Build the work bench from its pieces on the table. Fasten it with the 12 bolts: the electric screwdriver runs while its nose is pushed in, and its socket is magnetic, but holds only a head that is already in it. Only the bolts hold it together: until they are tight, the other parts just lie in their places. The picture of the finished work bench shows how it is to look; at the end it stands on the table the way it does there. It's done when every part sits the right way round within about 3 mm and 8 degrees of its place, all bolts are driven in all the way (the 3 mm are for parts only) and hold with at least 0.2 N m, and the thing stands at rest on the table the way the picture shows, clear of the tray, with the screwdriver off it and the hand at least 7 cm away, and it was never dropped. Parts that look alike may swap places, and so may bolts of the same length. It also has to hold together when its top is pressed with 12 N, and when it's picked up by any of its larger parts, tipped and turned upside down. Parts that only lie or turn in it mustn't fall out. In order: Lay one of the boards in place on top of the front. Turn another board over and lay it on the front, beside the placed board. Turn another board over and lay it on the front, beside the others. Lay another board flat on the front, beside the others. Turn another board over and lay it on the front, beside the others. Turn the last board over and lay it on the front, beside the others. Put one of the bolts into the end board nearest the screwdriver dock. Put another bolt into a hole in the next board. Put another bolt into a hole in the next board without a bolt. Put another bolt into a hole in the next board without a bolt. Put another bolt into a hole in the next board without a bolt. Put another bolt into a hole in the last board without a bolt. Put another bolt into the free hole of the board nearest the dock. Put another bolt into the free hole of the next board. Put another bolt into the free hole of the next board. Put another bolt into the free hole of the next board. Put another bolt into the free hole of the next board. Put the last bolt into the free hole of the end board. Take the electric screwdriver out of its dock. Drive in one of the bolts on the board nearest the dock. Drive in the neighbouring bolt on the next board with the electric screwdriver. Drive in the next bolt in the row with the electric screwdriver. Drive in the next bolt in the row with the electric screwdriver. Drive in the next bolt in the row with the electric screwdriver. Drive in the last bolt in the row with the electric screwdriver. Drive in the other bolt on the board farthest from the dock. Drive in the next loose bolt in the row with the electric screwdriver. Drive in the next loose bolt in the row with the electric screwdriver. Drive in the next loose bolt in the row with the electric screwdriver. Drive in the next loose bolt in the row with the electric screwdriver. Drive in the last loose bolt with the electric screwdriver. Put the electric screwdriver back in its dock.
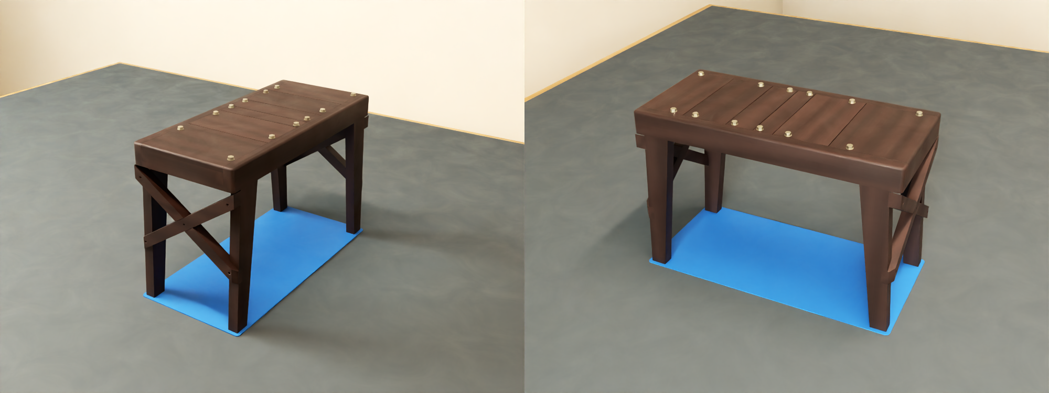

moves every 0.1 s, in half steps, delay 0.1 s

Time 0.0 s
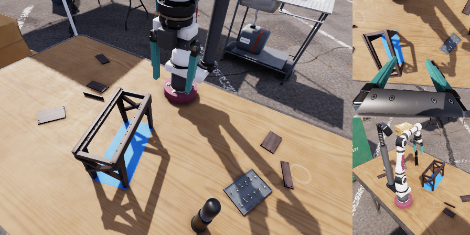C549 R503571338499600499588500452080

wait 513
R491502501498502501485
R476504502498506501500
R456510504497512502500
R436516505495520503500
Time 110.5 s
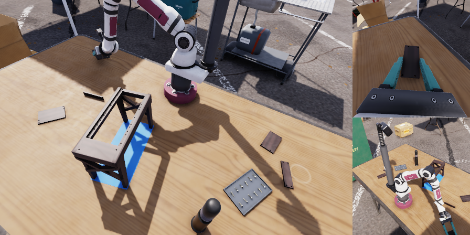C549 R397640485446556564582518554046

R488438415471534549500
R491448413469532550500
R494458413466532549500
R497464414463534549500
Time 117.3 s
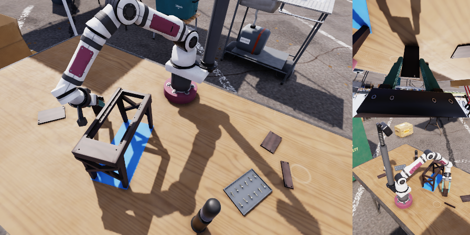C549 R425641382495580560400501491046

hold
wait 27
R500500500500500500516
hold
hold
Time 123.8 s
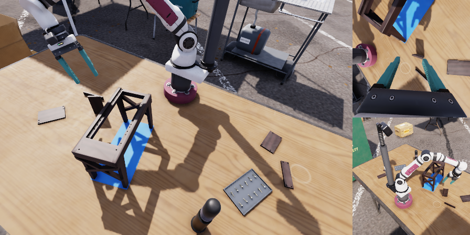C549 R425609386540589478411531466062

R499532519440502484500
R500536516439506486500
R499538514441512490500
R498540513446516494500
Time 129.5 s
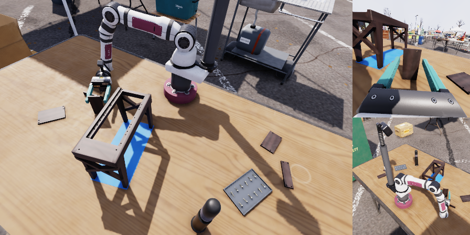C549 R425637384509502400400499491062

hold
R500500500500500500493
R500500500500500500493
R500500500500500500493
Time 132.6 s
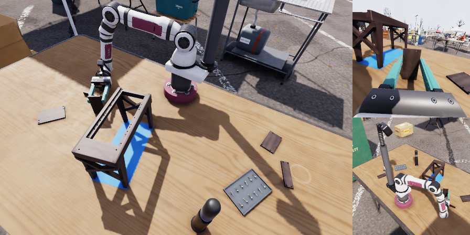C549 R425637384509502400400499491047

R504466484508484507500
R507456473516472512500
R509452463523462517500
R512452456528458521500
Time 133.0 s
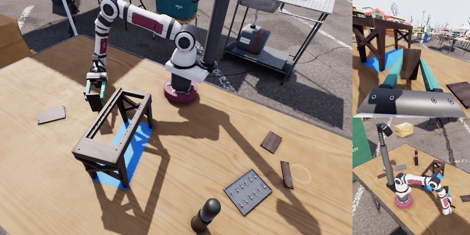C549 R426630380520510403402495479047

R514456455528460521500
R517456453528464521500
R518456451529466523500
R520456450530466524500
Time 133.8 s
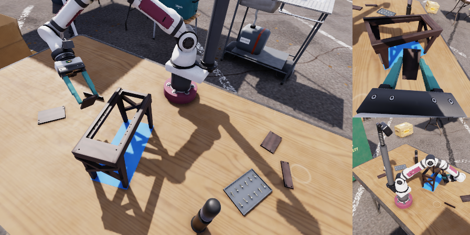C549 R434610357552565445435488425047

R532462447527476531500
R538462446523476533500
R541462442522478534500
R546466439520480535500
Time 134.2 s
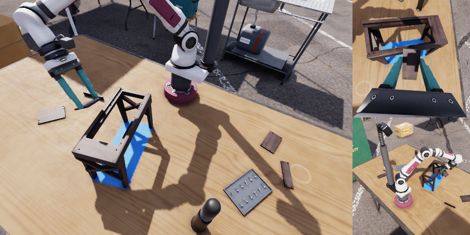C549 R442601345541586469453491412047

R550472439517482534500
R552478442517484534500
R552488445516484532500
R552504450515484530500
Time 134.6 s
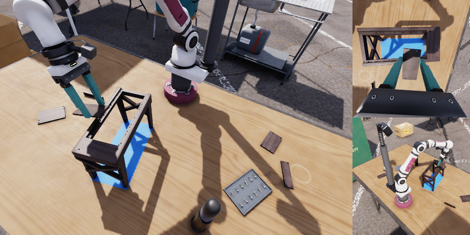C549 R451596334522596485465494406047

R549522453514486529500
R541532463511490524500
R525536479507494512500
R511532491505498504500
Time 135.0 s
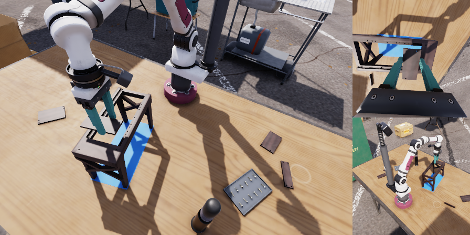C549 R462601323500600499477499403047

R505520497
R502510499
hold
hold
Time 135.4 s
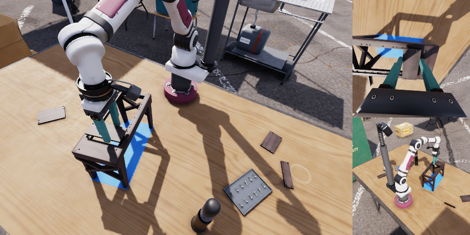C549 R463605322499600500477500403047

hold
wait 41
R500502500
R502504499496500498500
R502508499495500496500
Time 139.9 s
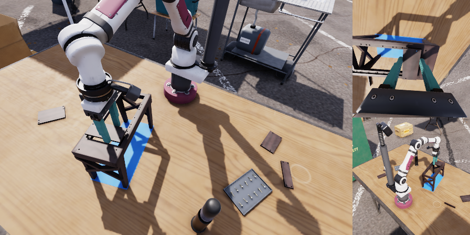C549 R464605322500600499477499403047

R500510500
R501510502499500498500
R498506501
R498504501
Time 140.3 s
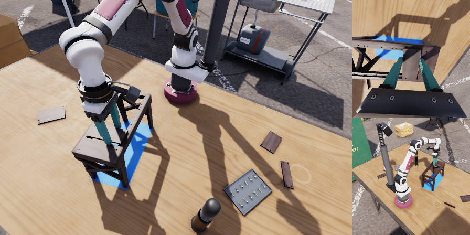C549 R463607322502600497477498403047

R498502501
R497502499499500503500
R497502499500500504500
R498502501500498504500
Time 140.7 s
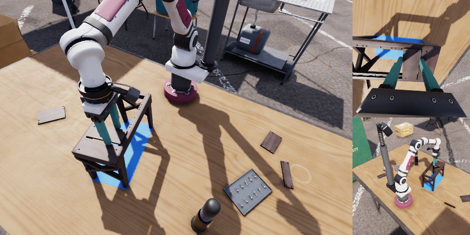C549 R463608322500600497477498403047

R499502498500498504500
R498502497500500504500
R498502497499500503500
hold
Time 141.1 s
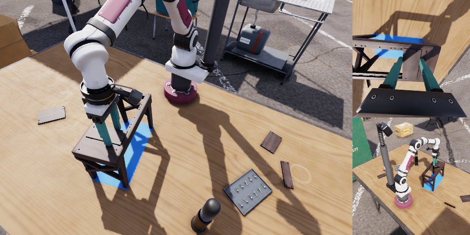C549 R463608322498600497477497403047

R499500498497500502500
hold
R500500500498500501500
R500500500498498501500
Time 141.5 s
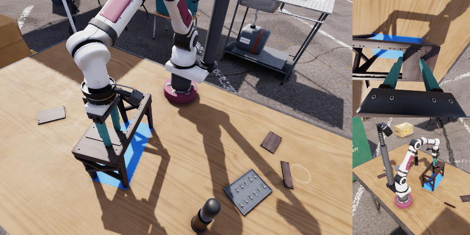C549 R463608322497600496477495403047

hold
R500500500
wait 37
R500500500500500500514
R500500500500500500506
hold
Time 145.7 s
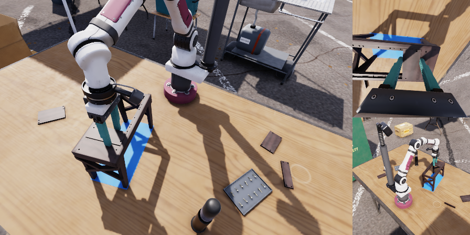C549 R463608322497600495478494403047

hold
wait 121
R500498500
R500492500
R503484498500498500493
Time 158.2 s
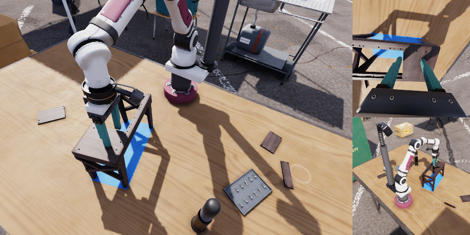C549 R463608322497600495478494403053

R509472492499488505500
R520464486499474510500
R531468478500460512497
R540478470501448513500
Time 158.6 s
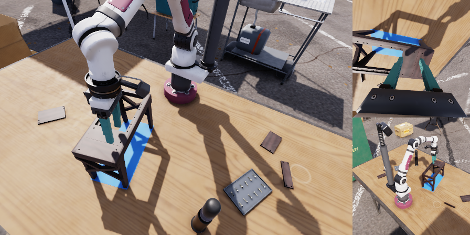C549 R467601319492599493497493400043

R553486467503440517500
R561492465504436519500
R565500465505434518500
R567506464507434517500
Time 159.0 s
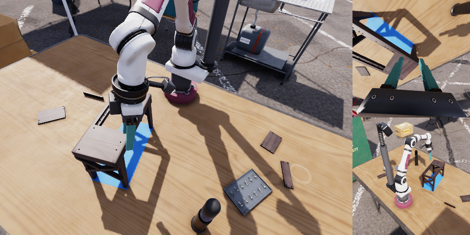C549 R478599312483598491538498407043

R568510466509436516500
R571514466509436516500
R574516469509436516500
R576518472510436517500
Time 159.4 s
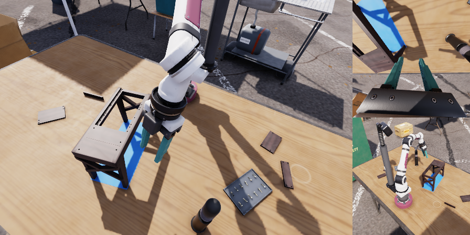C549 R493601305475596487577511437043

R577520477510436517500
R578520479512436516500
R575522482512438516500
R576522484510440517500
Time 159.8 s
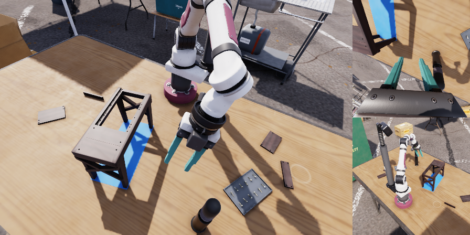C549 R510606299469593482594528482043

R578524487511440519500
R581524488514438520500
R582528490514438520500
R583530492512438521500
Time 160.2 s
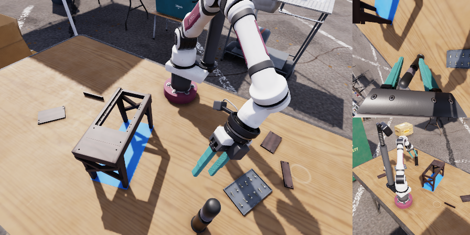C549 R530612296464590475584543534043

R585530495512438521500
R585530500512438521500
R587530503513438523500
R586528506511438524500
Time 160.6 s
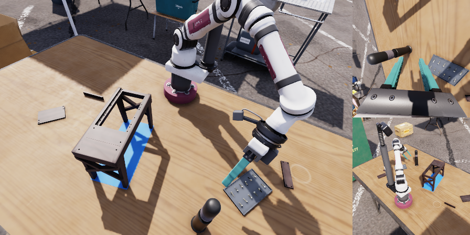C549 R549618296462586466549550572043

R580528507510442522500
R579528510510442522500
R581528513509442525500
R583528519510440526500
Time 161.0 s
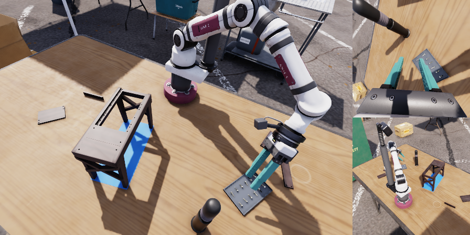C549 R565624298464583457509549587043

R585530523510440526500
R586532525509440527500
R586532529507440528500
R586532534508438530500
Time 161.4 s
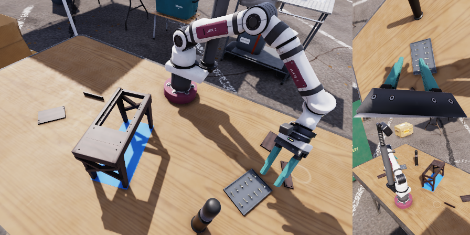C549 R584630303467579447460539583043

R583532536508440530500
R580530535506440531500
R579528538505440532500
R575526538504444530500
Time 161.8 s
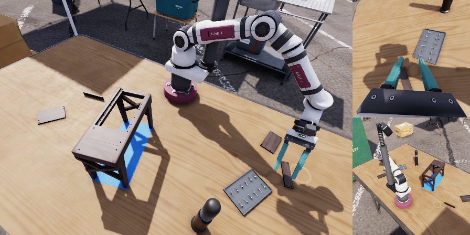C549 R602637311475574438419519556043

R564526535503452526500
R546528529503462521500
R528530516501474513500
R514528508501486506500
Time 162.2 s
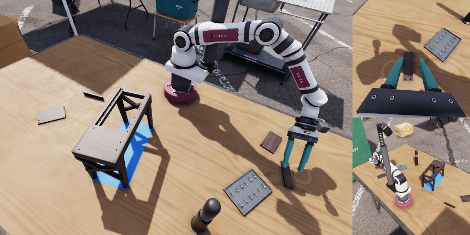C549 R614643318482571432403501526043

R505522504501494502500
R501514502
R500508500
hold
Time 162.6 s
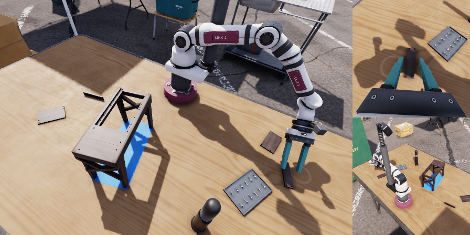C549 R615648319484571432402499522043

hold
hold
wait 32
R500504500
R500510500
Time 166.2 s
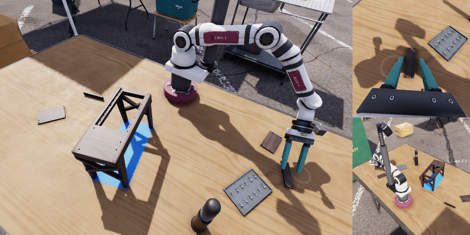C549 R615648319484571432402499522043

R501516502
R501518502
R501516502498500501500
R501514502
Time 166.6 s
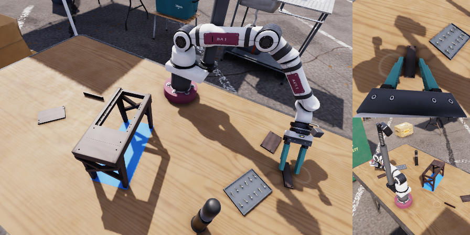C549 R616651319484571432403499522043

R500510500
R502506499
hold
hold
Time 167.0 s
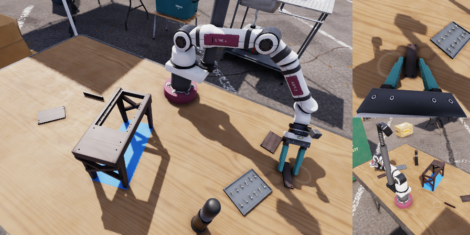C549 R616653319484571431403499522043

R500500500499500498493
hold
hold
R500500500500500500493
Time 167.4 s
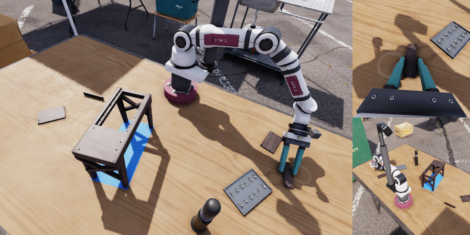C549 R616653319484571431402500522036

hold
R500500500500500500493
hold
hold
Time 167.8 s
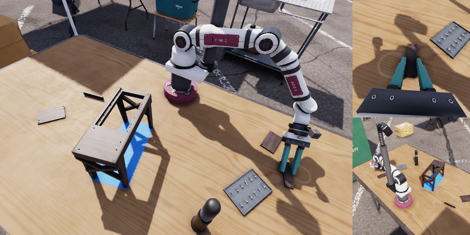C549 R616653319484571431402500522028

hold
R500500500500500500493
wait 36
R500498500
R500492500502502499500
R497482499500508496500
R493472500496518489500
R487468501493532479500
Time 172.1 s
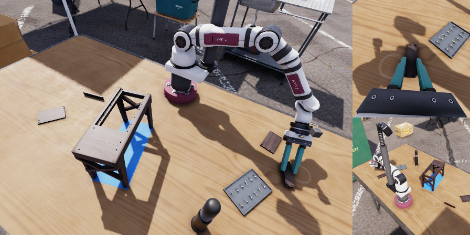C549 R615650319483571432404503527028

R480470502489544469500
R474474503486552464500
R471476503486556464500
R472478504485556465500
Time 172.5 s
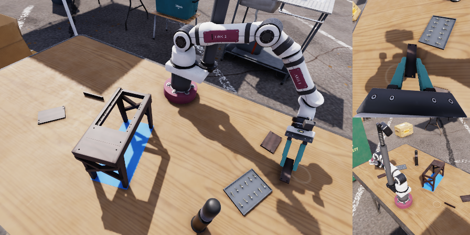C549 R611644319477570432422528555028

R475480505485554465500
R475484505482554464500
R472484504482556464500
R472484504481556467500
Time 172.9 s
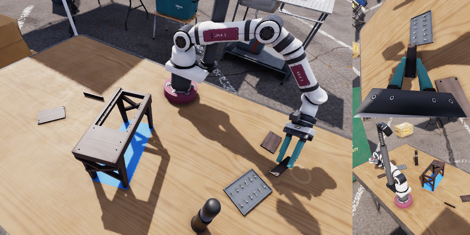C549 R604639320468569435467556576028

R473486506481556467500
R474488508479556468500
R473488506478556469500
R473488506478556469500
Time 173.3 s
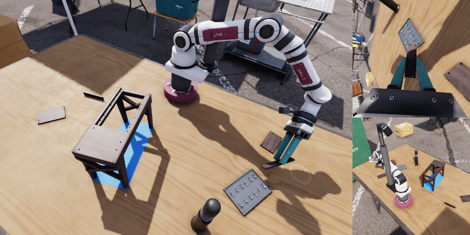C549 R599637322459569440510569572028

R473488506476556470500
R473490506474556471500
R473490506473558469500
R472488507471560470500
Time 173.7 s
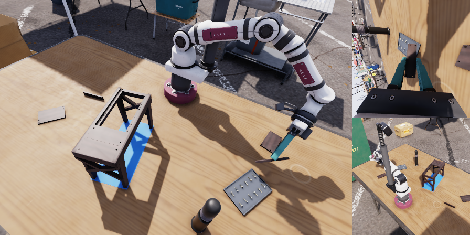C549 R593634323451569446552573545028

R474488508472560472500
R476492507472558475500
R474494508470556476500
R474496508471556477500
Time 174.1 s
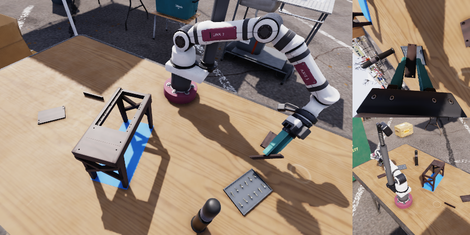C549 R588632325443569455578563499028

R476496507471556477500
R477498508470558480500
R477500508469558483500
R474502508469556483500
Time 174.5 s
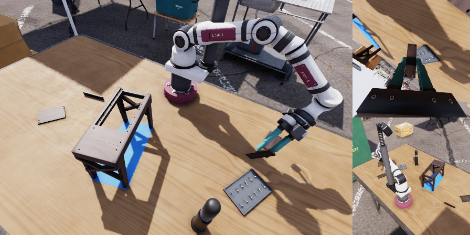C549 R582632327437570465576544452028

R477504508468556484500
R477506508467558487500
R479510507468558488500
R482514508471554489500
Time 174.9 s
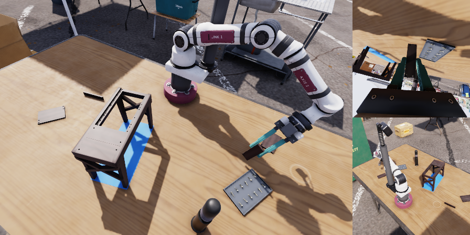C549 R577633328432570479545517412028

R485520506474546492500
R489522504481534495500
R495524503489518497500
R500522500495506499500
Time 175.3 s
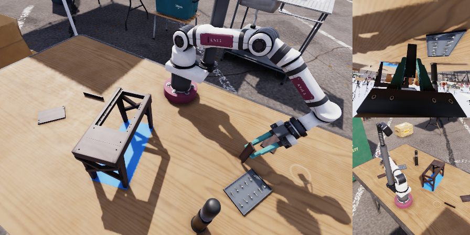C549 R575638330430571486521502402028

R500516500
R500508500
hold
hold
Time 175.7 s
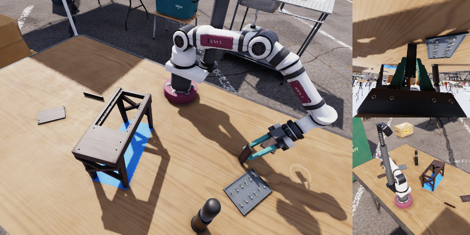C549 R574640330430571486520501402028

hold
R500500500500502500500
hold
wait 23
R500500500500498500500
